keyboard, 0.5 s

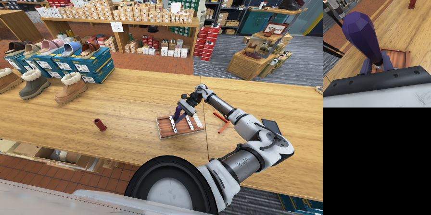R 85 546 367, -65 62 -44, -56 0 83, 27. Base. Head 9 50. Camera 697, 0 76 64, 100 0 0

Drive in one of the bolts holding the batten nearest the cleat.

> a1 f1 x27
